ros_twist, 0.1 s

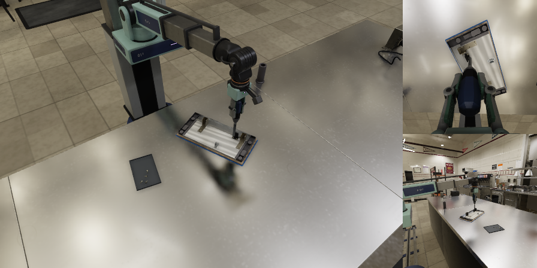R 800 49 938, 1 0 -100, 9 -100 0, 30. Base. Camera 1359 -471 1647, -56 36 -74, 55 84 -1

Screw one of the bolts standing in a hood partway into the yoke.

twist: {linear: {x: -0.127, y: -0.110, z: 0.036}, angular: {x: 0.00, y: -0.01, z: -1.23}}
gripper: {position: 0.001}
cmd_vel: {linear: {x: 0.000, y: 0.000}, angular: {z: 0.00}}
